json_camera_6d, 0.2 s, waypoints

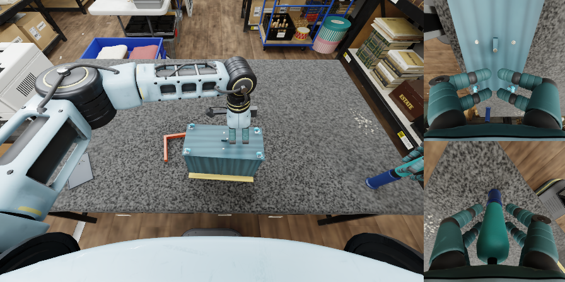R 662 90 562, 2 54 84, -71 61 -36, 37, tips 18 -26 131, 19 27 131, -19 27 131, -19 -27 131. L 89 -22 557, 14 53 83, 7 -84 53, 7, tips 19 12 109, 19 -12 109, -19 -11 110, -19 12 109. Base. Head 0 58. Camera 1452, 0 -53 -85
{"right": {"position": [0.662, 0.090, 0.562], "rotation": [0.708, 0.587, -0.392, -0.705, 0.608, -0.365], "gripper": 0.037, "thumb": [0.018, -0.026, 0.131], "index": [0.019, 0.027, 0.131], "middle": [-0.019, 0.027, 0.131], "ring": [-0.019, -0.027, 0.131]}, "left": {"position": [0.089, -0.022, 0.557], "rotation": [-0.987, 0.018, 0.157, 0.069, -0.845, 0.530], "gripper": 0.007, "thumb": [0.019, 0.012, 0.109], "index": [0.019, -0.012, 0.109], "middle": [-0.019, -0.011, 0.110], "ring": [-0.019, 0.012, 0.109]}, "base": [0.000, 0.000, 0.000], "head": [0.001, 1.013]}

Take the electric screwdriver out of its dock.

{"right": {"position": [0.661, 0.091, 0.564], "rotation": [0.708, 0.587, -0.393, -0.705, 0.608, -0.365], "gripper": 0.036, "thumb": [0.018, -0.026, 0.131], "index": [0.019, 0.027, 0.131], "middle": [-0.019, 0.026, 0.131], "ring": [-0.019, -0.026, 0.131]}, "left": {"position": [0.089, -0.022, 0.557], "rotation": [-0.987, 0.018, 0.158, 0.069, -0.845, 0.530], "gripper": 0.007, "thumb": [0.019, 0.011, 0.109], "index": [0.019, -0.011, 0.110], "middle": [-0.019, -0.011, 0.109], "ring": [-0.019, 0.011, 0.109]}, "base": [0.000, 0.000, 0.000], "head": [0.000, 1.013]}
